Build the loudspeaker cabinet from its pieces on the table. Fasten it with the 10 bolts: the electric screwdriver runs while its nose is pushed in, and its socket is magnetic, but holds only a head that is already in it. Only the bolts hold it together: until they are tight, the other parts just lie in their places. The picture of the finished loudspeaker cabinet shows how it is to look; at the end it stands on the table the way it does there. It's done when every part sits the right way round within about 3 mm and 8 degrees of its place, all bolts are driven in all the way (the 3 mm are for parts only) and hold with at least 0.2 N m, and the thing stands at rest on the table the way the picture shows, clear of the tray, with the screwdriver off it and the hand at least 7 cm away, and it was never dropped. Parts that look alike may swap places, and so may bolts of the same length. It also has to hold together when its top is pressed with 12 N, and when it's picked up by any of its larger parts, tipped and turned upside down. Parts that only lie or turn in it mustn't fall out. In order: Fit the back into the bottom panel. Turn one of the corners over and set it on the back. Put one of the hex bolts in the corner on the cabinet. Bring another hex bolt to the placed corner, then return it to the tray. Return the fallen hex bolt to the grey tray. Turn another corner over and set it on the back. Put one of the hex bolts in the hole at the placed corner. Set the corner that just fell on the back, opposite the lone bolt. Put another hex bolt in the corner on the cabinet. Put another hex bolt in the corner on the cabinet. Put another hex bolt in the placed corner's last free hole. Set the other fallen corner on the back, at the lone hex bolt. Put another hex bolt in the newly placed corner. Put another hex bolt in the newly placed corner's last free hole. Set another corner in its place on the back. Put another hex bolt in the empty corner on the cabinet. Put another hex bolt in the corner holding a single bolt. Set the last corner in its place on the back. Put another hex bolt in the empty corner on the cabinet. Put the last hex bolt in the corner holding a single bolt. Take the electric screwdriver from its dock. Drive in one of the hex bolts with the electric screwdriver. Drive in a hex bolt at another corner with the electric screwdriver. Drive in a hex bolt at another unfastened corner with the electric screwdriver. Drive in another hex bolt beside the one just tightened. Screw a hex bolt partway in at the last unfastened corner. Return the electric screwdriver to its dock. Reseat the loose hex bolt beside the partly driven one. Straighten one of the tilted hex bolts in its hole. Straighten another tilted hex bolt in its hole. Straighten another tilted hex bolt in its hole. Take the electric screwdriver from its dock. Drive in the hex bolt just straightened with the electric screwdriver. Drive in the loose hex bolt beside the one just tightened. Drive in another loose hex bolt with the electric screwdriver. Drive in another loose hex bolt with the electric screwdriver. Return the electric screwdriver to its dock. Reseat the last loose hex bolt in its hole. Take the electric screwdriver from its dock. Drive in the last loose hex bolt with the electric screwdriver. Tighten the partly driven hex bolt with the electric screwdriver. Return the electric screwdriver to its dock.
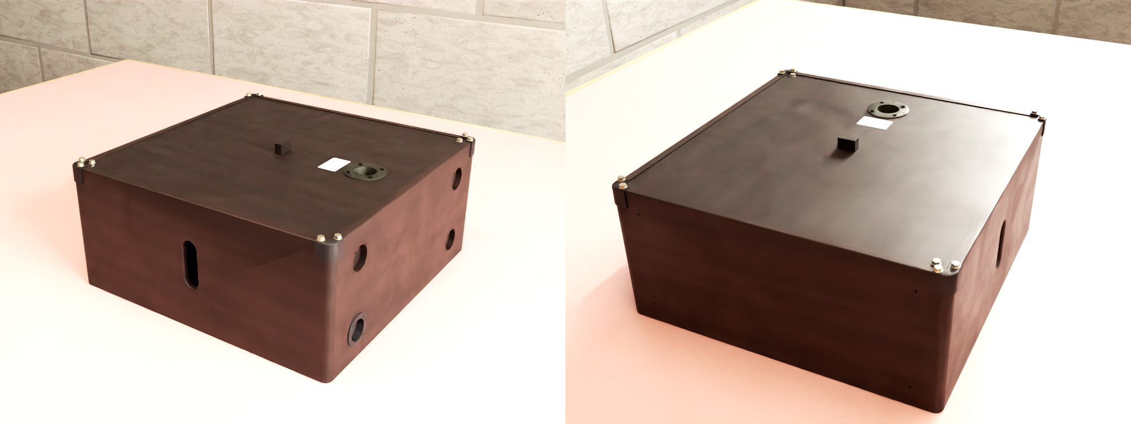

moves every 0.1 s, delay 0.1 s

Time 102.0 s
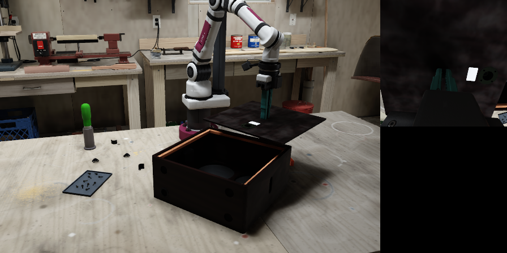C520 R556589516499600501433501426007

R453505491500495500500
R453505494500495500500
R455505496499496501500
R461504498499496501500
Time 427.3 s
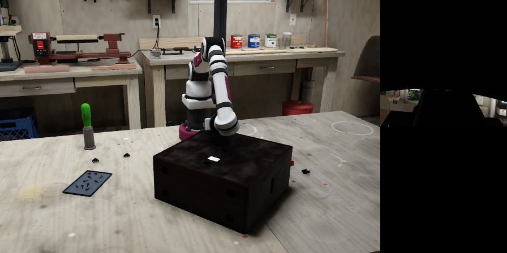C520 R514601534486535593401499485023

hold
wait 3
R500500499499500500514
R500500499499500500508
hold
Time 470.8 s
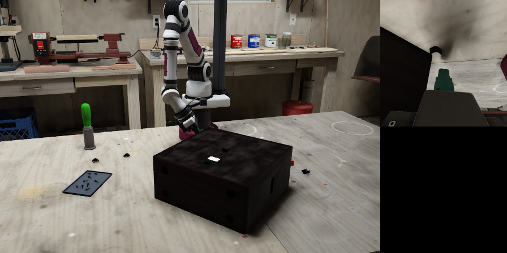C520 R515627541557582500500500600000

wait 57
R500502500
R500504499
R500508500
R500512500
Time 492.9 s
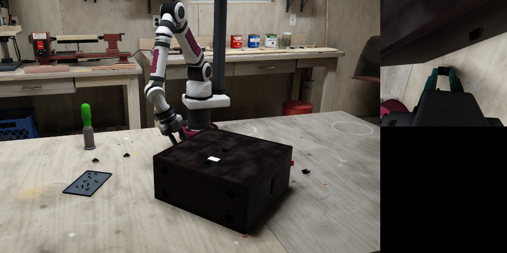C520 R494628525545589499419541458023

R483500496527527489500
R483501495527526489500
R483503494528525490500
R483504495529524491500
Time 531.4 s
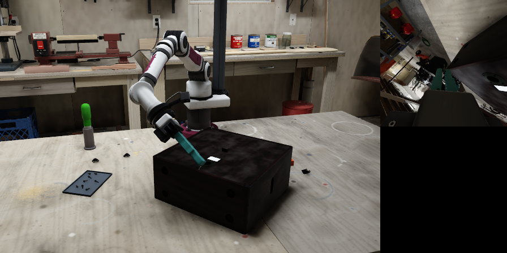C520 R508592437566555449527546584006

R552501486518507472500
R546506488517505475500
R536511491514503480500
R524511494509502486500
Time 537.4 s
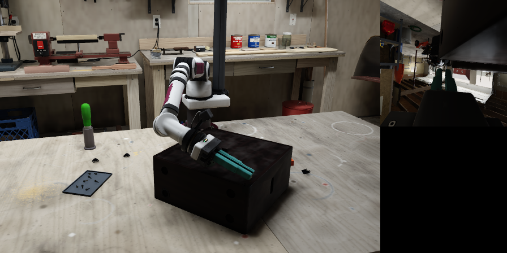C520 R534596431583534456547499588006

R501503498
R500504498
R500503499
R500502499
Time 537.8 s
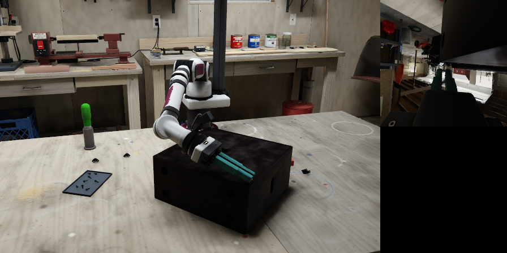C520 R534598430583534457547499588006

hold
R500502500
hold
R500501500
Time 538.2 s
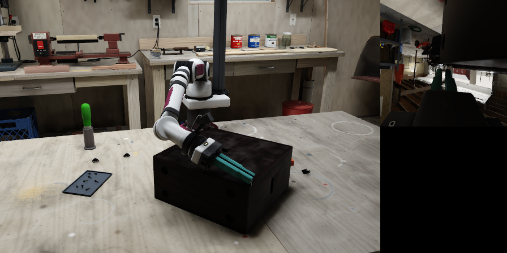C520 R534599430583534456547499588006

R500501500
hold
R500500500
hold
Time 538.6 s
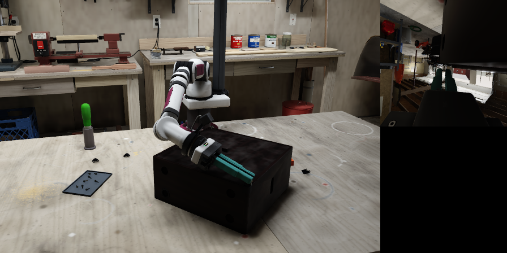C520 R534599430583534456547499588006

hold
hold
hold
hold
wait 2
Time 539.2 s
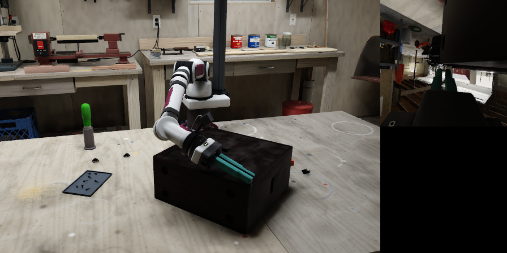C520 R534599430583534456547499588006

hold
R499501501
hold
R499501502
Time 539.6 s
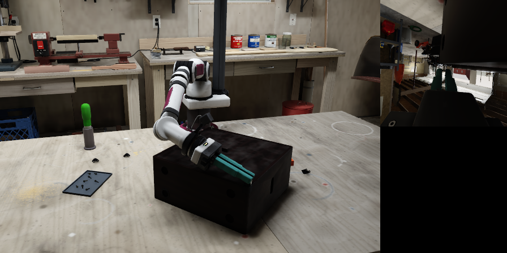C520 R534599430583534456547499588006

R499502502
R499501501
hold
R500501500
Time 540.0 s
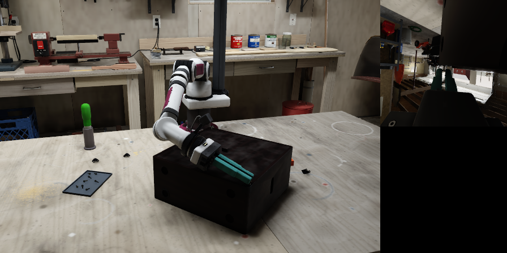C520 R534599430583534456547499588006

R500502500
R500503500
R499503500
R499502500
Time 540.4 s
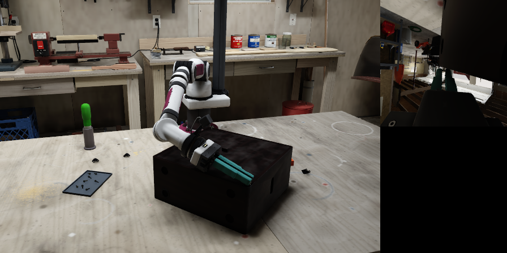C520 R534600430583534456547499588006

R499502499
hold
hold
hold
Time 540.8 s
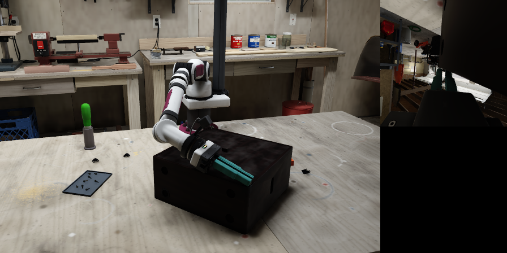C520 R534600430584534457547499589006

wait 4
R499502500
hold
R499502501
hold
hold
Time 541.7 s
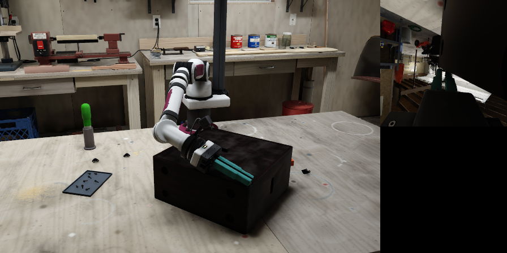C520 R534600430583533456547499588006

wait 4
R499503500
hold
hold
R499504500
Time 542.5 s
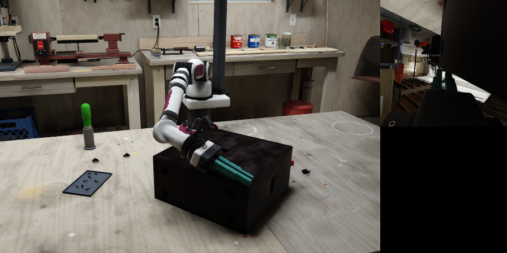C520 R534600430584533456547499588006

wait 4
R499504500501500501514
hold
hold
R500501501500500501490
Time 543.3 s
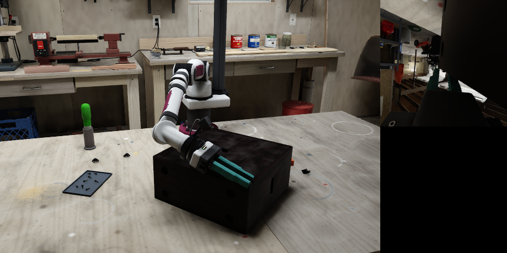C520 R534601430584533457546498589020

R500501501
hold
hold
hold
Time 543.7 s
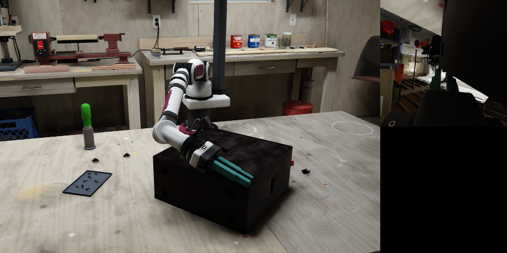C520 R534601430583534456547499589010

hold
hold
hold
hold
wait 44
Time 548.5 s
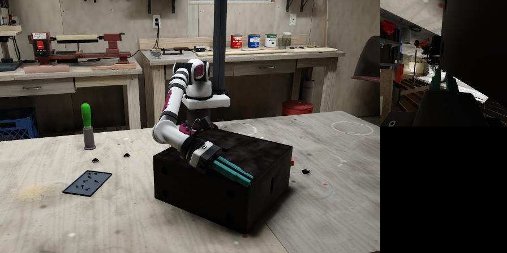C520 R534601430583534456547499589010

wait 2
R500500500
R500497500
R499492501
R498487502500500501504
R493484502498500502500
R487480503495499505503
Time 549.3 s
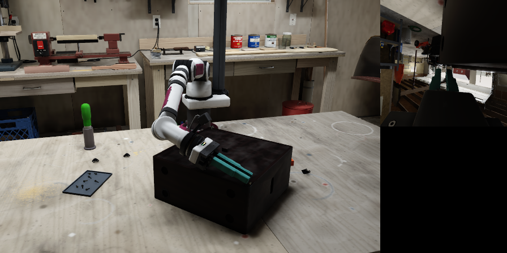C520 R533598431583534456547499588010

R479481506490496511500
R470483509485494517500
R463489511480492522503
R458495513478490526505
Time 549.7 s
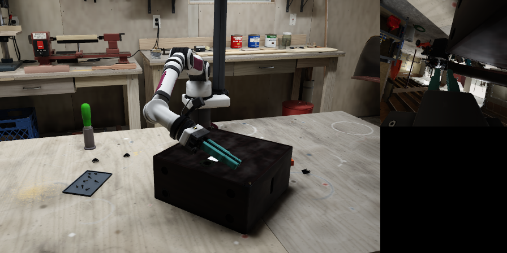C520 R524590433579540455541519589013

R456500515478487528500
R456502517479486528503
R456504519481484528500
R456506520482482529500
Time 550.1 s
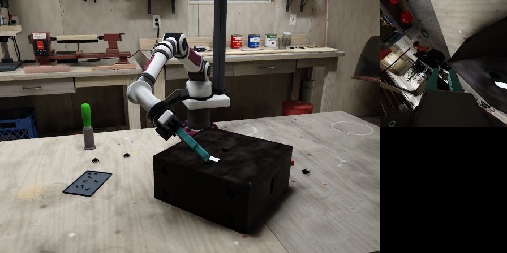C520 R505589439569554451511559580021

R456507521483481529500
R455506521485480529503
R455507522487478528500
R454509523488477527500
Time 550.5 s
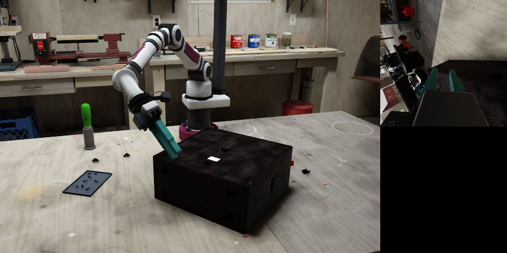C520 R486591448556568452463572559024

R454510523489475527500
R455511523491474527500
R455514525493473526500
R456516528494472525500
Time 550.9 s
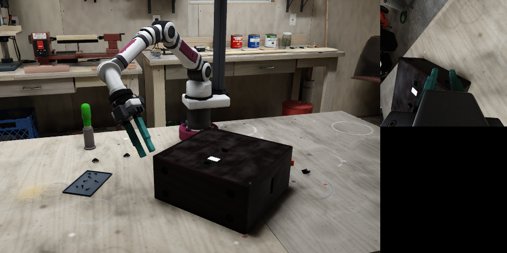C520 R467595458543580457421556525024

R457517530496470523500
R457516529497469522500
R458516529499468521500
R460517530500467519500
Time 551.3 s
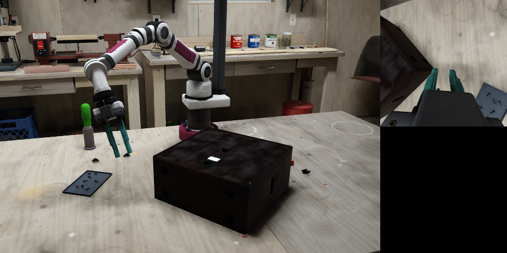C520 R448602471531589467405526482024

R460522531501466517500
R461526532502466515500
R465531531503469512500
R470536528503472510500
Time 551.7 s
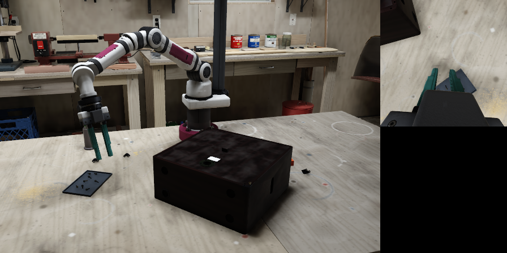C520 R431610484522596480422504437024

R476539522503477507500
R482540517503483505500
R488533511502489504500
R493523507501494502500
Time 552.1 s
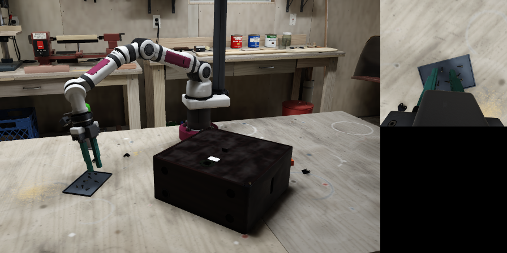C520 R421626494517598490448500415024

R496513504
R498505501500499501500
hold
hold
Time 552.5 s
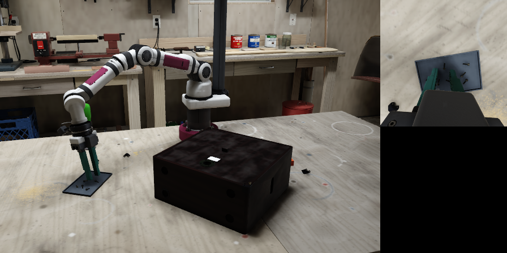C520 R418633496516598492453500412024

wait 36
R500500500500500500487
R500502500
R500504499500499500500
R500505499500498500500
